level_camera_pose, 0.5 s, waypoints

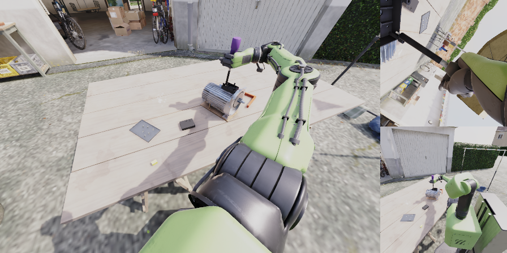R 161 269 673, -70 11 70, -70 9 -71, 0, tips 11 60 118, 20 49 119, 6 44 75, -9 36 67. Base. Head -48 50. Camera 559, 0 77 64, 100 0 0
R540567418430511570430509429000t500500500i500500500m500500500r500500500 B500500500 E500500

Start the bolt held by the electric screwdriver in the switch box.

R541570418430512571430509429000t508520488i501487493m500499497r500502496
